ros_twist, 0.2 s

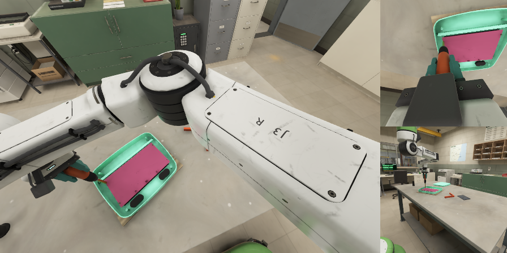R 731 468 957, -1 0 -100, 50 -86 0, 30. Base. Head -20 56. Camera 509 171 1380, 52 -19 -83, -34 -94 0

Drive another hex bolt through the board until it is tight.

twist: {linear: {x: 0.004, y: 0.001, z: -0.006}, angular: {x: 0.00, y: 0.00, z: 0.00}}
gripper: {position: 0.000}
cmd_vel: {linear: {x: 0.000, y: 0.000}, angular: {z: 0.00}}
head: {pan: 0.00, tilt: 0.00}
